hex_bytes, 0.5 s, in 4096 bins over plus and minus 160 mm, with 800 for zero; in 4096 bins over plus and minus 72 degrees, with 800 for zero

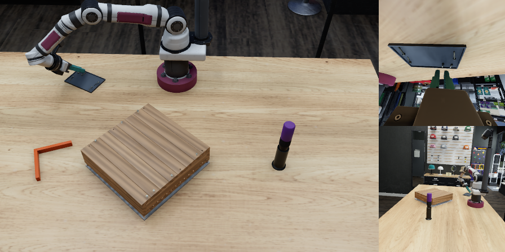R -476 1041 1271, 42 71 57, -81 0 59, 10. Camera 1080, -1 74 67, 100 1 0

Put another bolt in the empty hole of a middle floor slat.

89080D877814800814DF3
